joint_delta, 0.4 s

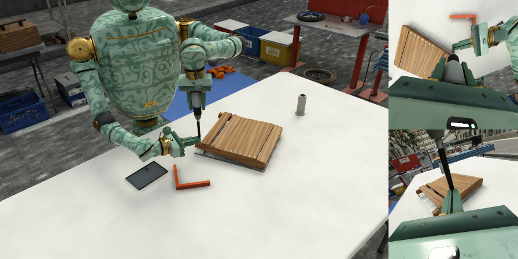R joints 38 0 -23 69 114 -82 123, 520 81 140, 0 99 -12, 100 0 0, 2. L joints 98 21 -75 86 137 -133 84, 522 90 292, 0 1 -100, -50 -87 0, 36. Torso joints 303. Base. Camera 1468 -292 893, -77 30 -57, 40 92 -6

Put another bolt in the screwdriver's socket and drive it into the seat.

R500499501500503499499498 L505500501497506501497490
